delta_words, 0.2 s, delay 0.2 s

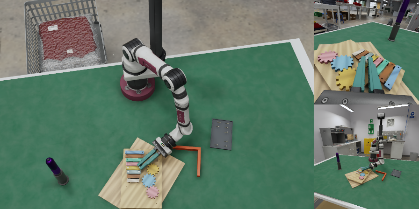R -79 1449 541, -76 30 -58, -62 -4 79, 6. Camera 1504, -1 87 50, 100 1 0

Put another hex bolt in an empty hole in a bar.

R down 6 close 6
